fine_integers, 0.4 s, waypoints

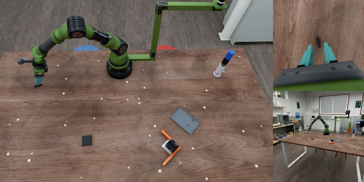R 112 -486 65, 14 -40 -91, -95 -32 0, 34. Camera 773 56 1013, -51 4 -86, 4 100 2
11171,-48645,6461,23151,-16525,5125,3361

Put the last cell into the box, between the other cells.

11808,-50072,3114,23138,-16526,5137,2562
